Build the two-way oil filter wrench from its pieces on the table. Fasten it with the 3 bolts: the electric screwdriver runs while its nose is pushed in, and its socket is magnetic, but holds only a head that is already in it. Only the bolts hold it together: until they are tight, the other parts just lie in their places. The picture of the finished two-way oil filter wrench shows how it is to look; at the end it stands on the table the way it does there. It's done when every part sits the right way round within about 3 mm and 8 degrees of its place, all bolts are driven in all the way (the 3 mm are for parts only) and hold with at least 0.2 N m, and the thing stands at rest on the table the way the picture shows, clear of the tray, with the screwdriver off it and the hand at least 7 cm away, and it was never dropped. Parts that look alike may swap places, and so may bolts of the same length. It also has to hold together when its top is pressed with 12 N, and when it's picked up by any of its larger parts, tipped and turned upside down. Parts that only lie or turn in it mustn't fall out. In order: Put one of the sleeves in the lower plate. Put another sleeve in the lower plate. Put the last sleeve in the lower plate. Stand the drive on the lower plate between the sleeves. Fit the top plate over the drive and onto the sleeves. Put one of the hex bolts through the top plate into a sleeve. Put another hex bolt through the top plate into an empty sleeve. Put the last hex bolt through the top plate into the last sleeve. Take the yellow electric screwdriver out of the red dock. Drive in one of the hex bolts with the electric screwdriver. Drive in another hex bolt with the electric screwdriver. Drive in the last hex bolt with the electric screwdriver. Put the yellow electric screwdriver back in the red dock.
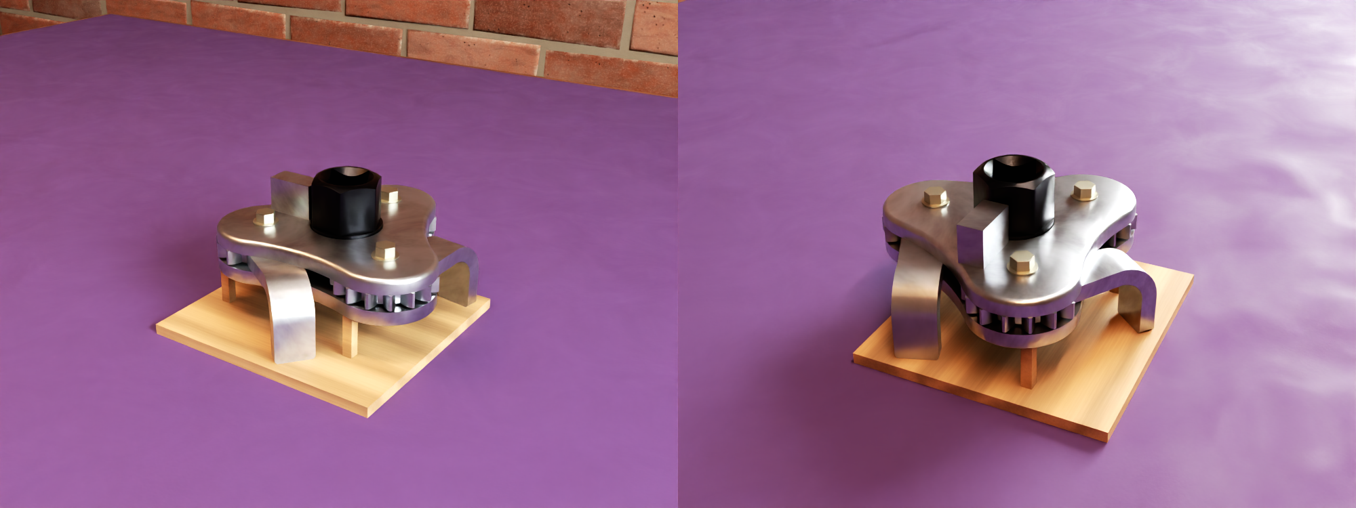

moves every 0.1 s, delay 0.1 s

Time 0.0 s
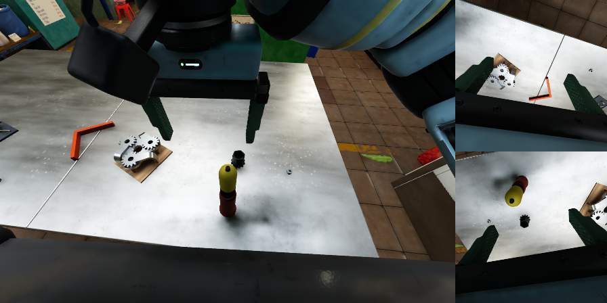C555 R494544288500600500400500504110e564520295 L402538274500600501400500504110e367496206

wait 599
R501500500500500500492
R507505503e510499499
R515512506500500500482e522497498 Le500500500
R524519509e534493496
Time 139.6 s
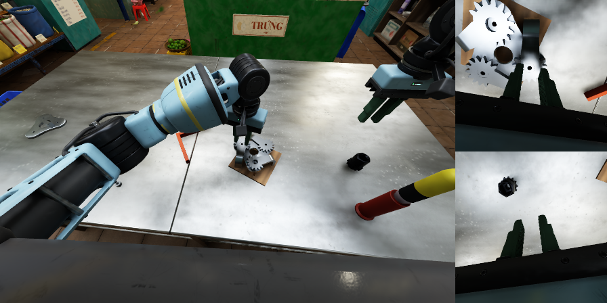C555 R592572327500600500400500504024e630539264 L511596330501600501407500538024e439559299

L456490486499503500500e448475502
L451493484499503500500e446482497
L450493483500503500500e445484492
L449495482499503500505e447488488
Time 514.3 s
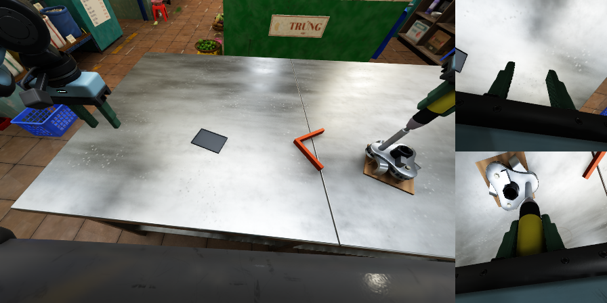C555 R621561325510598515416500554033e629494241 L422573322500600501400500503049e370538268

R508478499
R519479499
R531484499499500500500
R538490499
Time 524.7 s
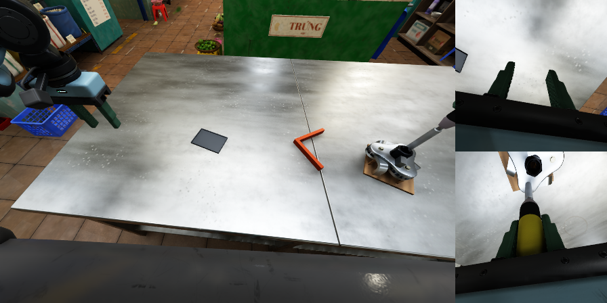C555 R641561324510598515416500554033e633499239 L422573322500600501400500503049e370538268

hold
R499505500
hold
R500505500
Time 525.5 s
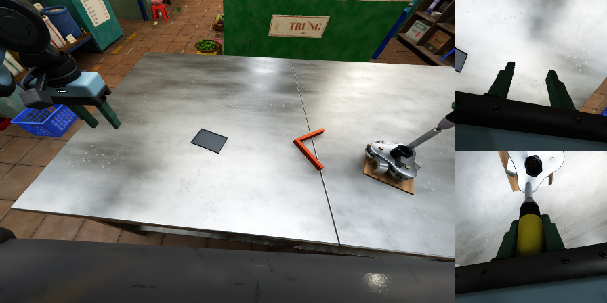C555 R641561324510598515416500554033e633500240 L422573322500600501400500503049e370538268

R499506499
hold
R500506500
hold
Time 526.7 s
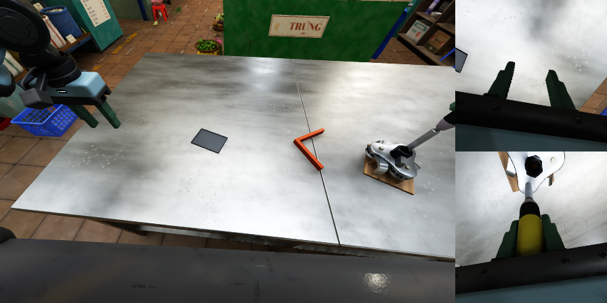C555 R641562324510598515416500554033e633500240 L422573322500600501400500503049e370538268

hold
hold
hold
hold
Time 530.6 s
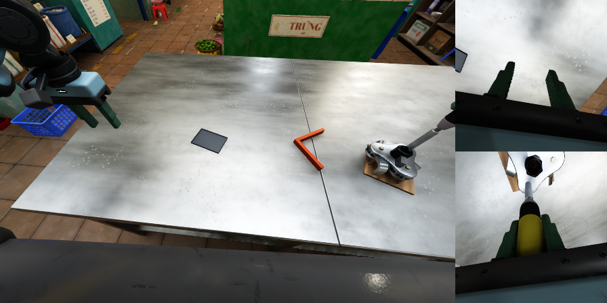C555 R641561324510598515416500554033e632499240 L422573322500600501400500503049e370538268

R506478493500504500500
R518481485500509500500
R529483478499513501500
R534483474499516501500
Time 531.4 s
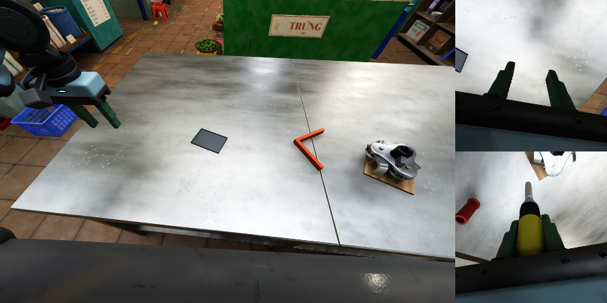C555 R662546308512599510440499580033e636498227 L422573322500600501400500503049e370538268

R538489470500519500500
R537491470500518500500
R537494470499518499500
R538496471499518499500
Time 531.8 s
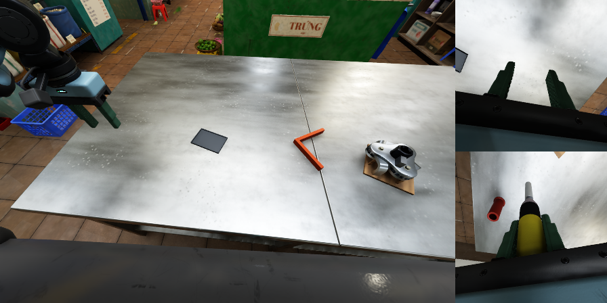C555 R677542296513599507461499592033e637500223 L422573322500600501400500503049e370538268

R539498471500518499500
R539500470500517499500
R537501470500513499500
R534502473500508499500
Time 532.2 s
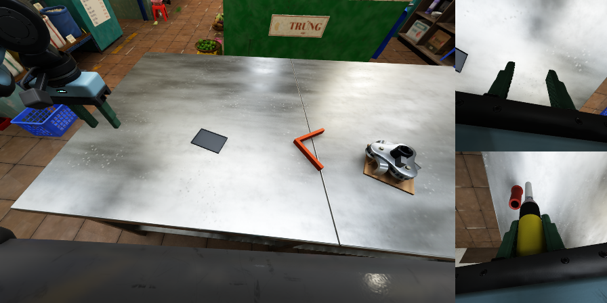C555 R696542282515599502490499599033e639503223 L422573322500600501400500503049e370538268

R527503478
R519504485
R511504492
R504501497
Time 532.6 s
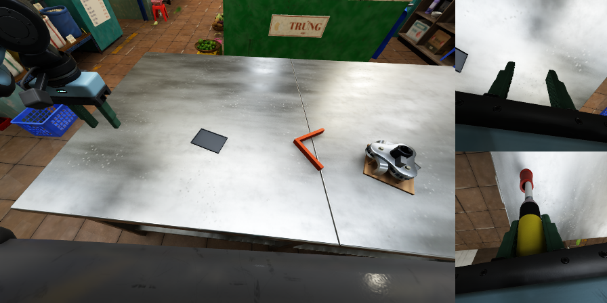C555 R706544273516599502494499600033e640505224 L422573322500600501400500503049e370538268

hold
hold
hold
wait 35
R500501500
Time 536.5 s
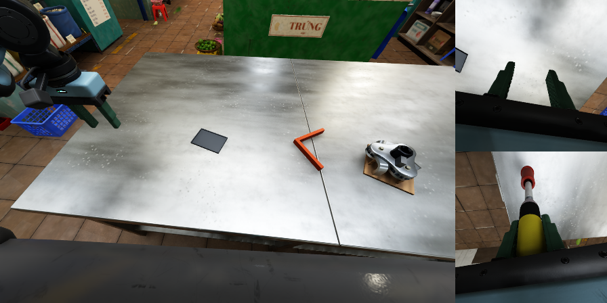C555 R707544273516599502494499600033e640505224 L422573322500600501400500503049e370538268

R500506500500500499500
R499511500499500498500
R499513500
R500515500
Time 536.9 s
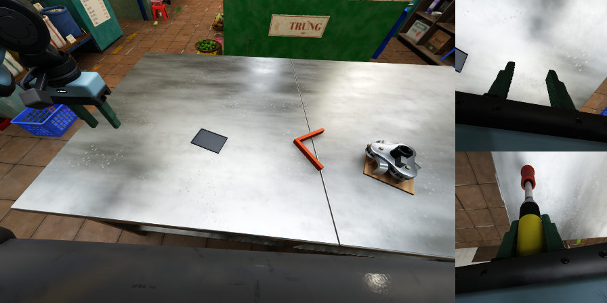C555 R707548273518598501494500600033e641507221 L422573322500600501400500503049e370538268

R500518500
R499521500
R499528500
R500533500
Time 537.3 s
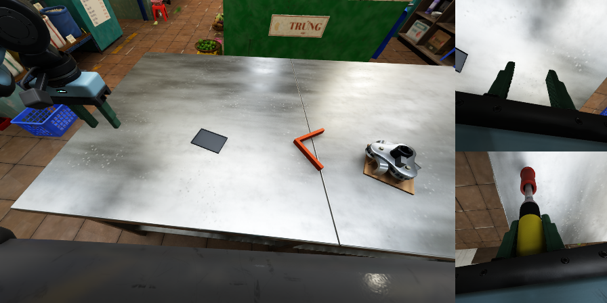C555 R707558273518598501494500600033e643512218 L422573322500600501400500503049e370538268

R500532500
R499527500
R499519500
R500513500
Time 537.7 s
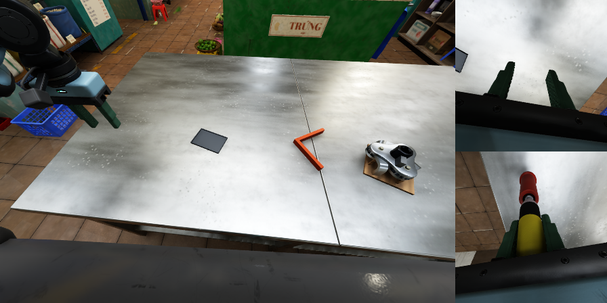C555 R707571273518598501494500600033e644517216 L422573322500600501400500503049e370538268

R500509500
R499507500
R499503500
hold
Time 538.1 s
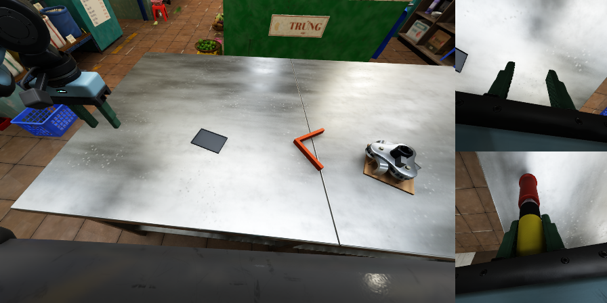C555 R707574273518598501494500600033e645519216 L422573322500600501400500503049e370538268

R500500500
hold
Re498492503
R500499500
hold
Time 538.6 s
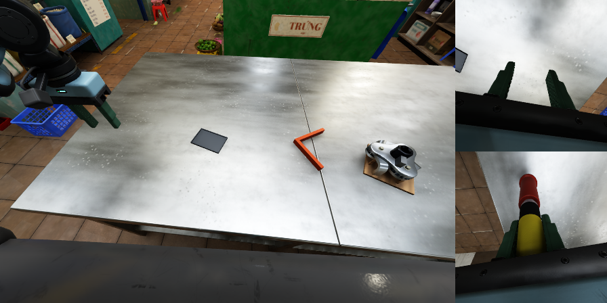C555 R707574273518598501494500600033e644517216 L422573322500600501400500503049e370538268

hold
R500500500500500500526
hold
hold
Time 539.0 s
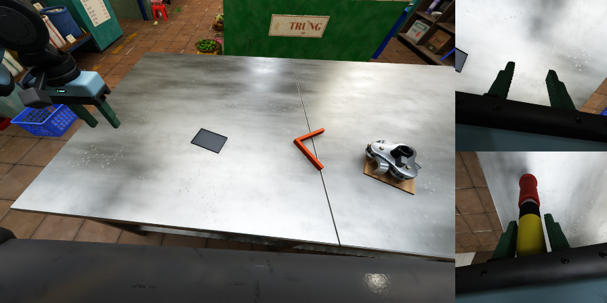C555 R707574273518598501494500600055e644517217 L422573322500600501400500503049e370538268

hold
R498499500500500500504
R490496500
R481492499
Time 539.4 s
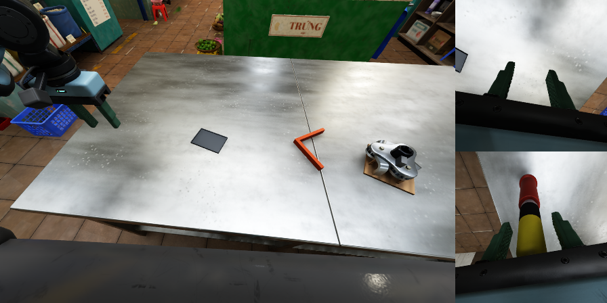C555 R705573273518598501494500600063e644515215 L422573322500600501400500503049e370538268

R475488498
R473486498
R473486498
R474487498500501501505
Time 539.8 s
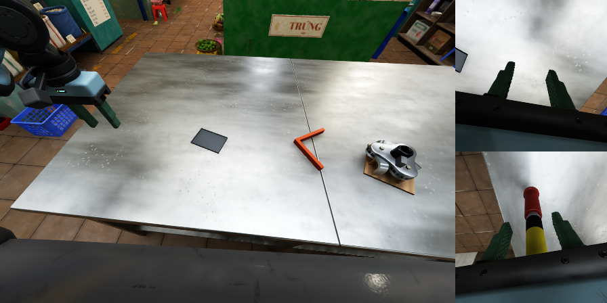C555 R695568273518598501494500600063e642509210 L422573322500600501400500503049e370538268

R477488499
R481491499500500501497
R489495500
hold
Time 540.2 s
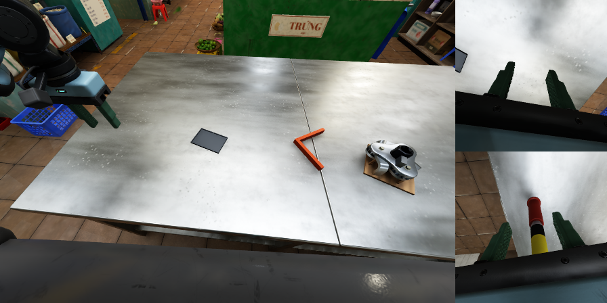C555 R686564272518598501495500600065e639502204 L422573322500600501400500503049e370538268

R500500500
hold
hold
hold
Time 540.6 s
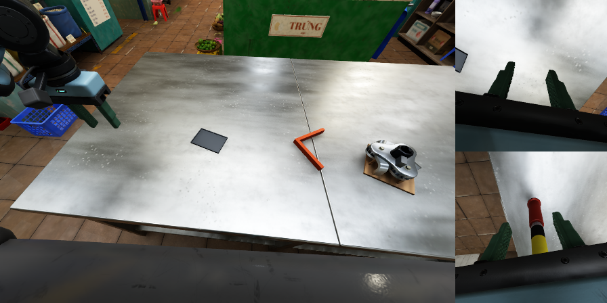C555 R686564272517598501495500600065e639502204 L422573322500600501400500503049e370538268

hold
hold
hold
hold
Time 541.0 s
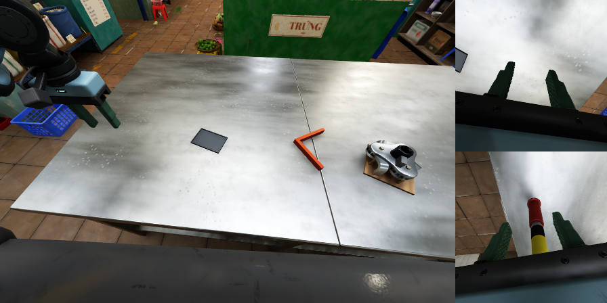C555 R686564272517598501495500600065e639502204 L422573322500600501400500503049e370538268

hold
hold
hold
hold
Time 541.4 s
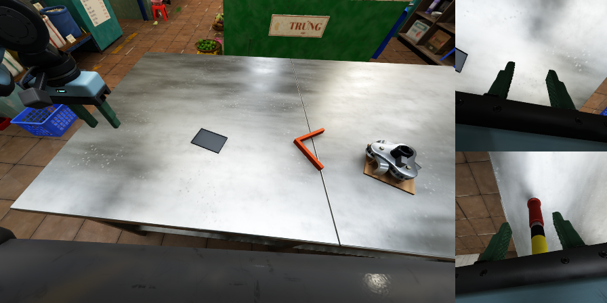C555 R686564272517598501495500600065e639502204 L422573322500600501400500503049e370538268

done
